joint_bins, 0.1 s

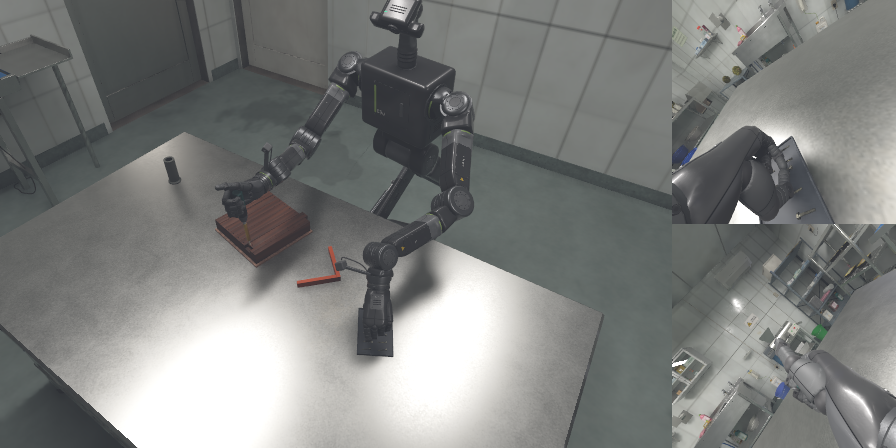R joints 58 -1 -33 63 -21 -25 135, 770 23 257, 64 77 1, 77 -64 1, 0, tips 67 94 79, 22 48 75, 5 42 72, -11 39 70, -29 45 73. L joints 62 33 -43 53 22 -65 52, 684 433 12, 4 3 -100, -77 -63 -5, 0, tips 17 -39 106, 19 -52 108, 6 -45 64, -10 -42 57, -22 -42 52. Torso joints 230. Base. Camera 1249 845 1059, -53 -51 -68, -69 72 1

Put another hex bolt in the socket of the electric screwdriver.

128 128 128 128 128 128 128 0 128 128 128 128 128 128 128 128 128 128 128 128 128 128 128 128 128 128 128 128 128 128 1 128 128 128 128 128 128 128 128 128 128 128 128 128 128 128 128 128 128 128
